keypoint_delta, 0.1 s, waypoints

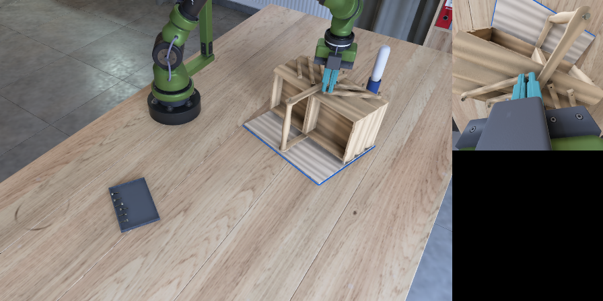R 275 581 857, 0 100 2, -96 0 29, 6. Camera 1533, 0 69 72, 100 -1 0

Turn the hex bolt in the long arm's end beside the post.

R496502498492500498504500494
